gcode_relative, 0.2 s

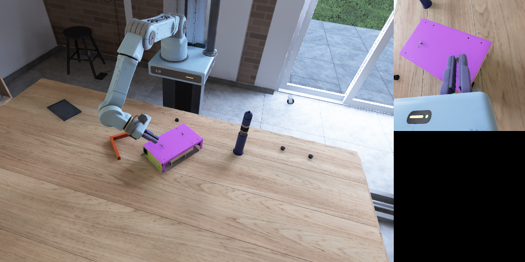R 690 137 116, -4 88 -47, 100 4 -1, 6. Base. Camera 1325 427 825, -71 -14 -69, -26 96 7

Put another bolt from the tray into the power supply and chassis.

G91 G1 X8.3 Y29.7 Z-3.1 A0.9 B-0.2 C-5.2 S0.0
